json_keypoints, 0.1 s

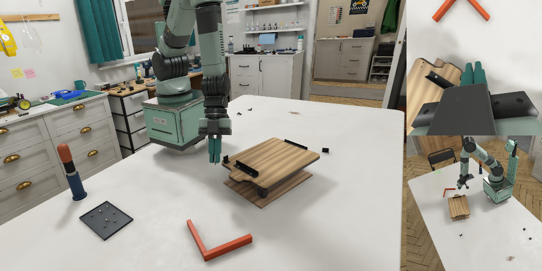R 332 -232 140, 18 -39 -90, -91 -41 0, 6. Camera 717 -763 517, -57 71 -41, 80 59 -8
{"arm": {"points": [310.9, -185.4, 249.0, 344.0, -226.6, 140.5, 320.4, -237.2, 140.4]}}

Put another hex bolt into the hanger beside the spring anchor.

{"arm": {"points": [319.9, -131.5, 251.1, 350.2, -173.7, 142.5, 331.9, -182.0, 142.4]}}
